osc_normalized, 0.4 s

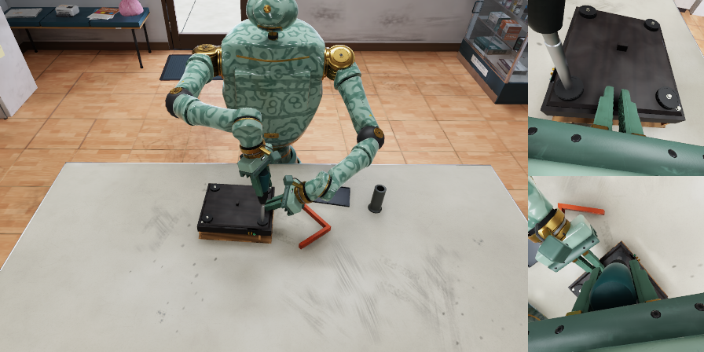R 614 -15 224, 13 21 -97, 86 -50 0, 37. L 553 -2 83, -13 -81 -57, -99 16 0, 9. Base. Camera 1397 13 991, -73 -3 -68, -3 100 0

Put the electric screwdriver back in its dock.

[-0.002, -0.002, 0.048, -0.003, -0.012, 0.011, 0.50, 0.000, 0.000, 0.000, 0.000, 0.000, 0.000, 0.83, 0.000, 0.000, 0.000]
